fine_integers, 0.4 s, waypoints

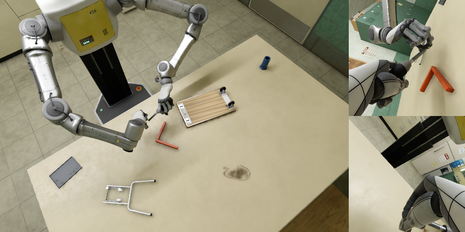R 575 -10 841, 6 36 -93, -99 17 1, 0, tips 19 45 122, 20 57 123, 7 47 74, -11 44 66. L 609 137 873, 65 4 -76, -45 82 -35, 0, tips 25 -82 121, 25 -82 99, 6 -51 86, -12 -39 77. Base. Camera 1122 -135 1894, -41 23 -88, 57 82 -5
57467,-951,84085,-18237,21730,3578,0,1868,4463,12220,1954,5650,12344,700,4738,7433,-1098,4441,6595,60900,13693,87258,-7432,23277,-2228,0,2485,-8167,12077,2501,-8228,9915,569,-5116,8586,-1211,-3921,7690,0,0,0

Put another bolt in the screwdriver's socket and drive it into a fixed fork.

57509,-315,84938,-18218,21636,3595,0,1867,4755,12119,1976,5401,12217,685,4729,7497,-1097,4394,6666,60872,13660,87319,-7447,23299,-2243,0,2856,-9540,10968,2460,-7701,9833,565,-5095,8183,-1294,-4117,7103,-1,-15,0
